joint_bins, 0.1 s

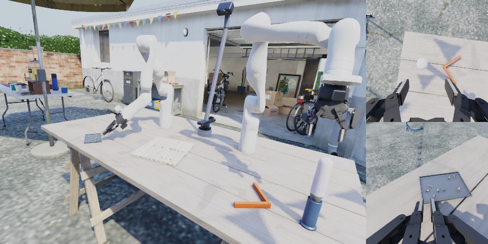R joints 19 46 0 129 -62 -47 6, 551 -364 63, 59 -47 -66, -63 -78 -1, 13. L joints -4 32 72 89 -50 75 -106, 460 672 297, 34 5 -94, 14 -99 0, 71. Camera 1170 656 466, -78 -57 -27, -60 80 6

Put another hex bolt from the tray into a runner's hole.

130 134 133 120 114 124 128 40 128 128 128 128 128 128 128 211
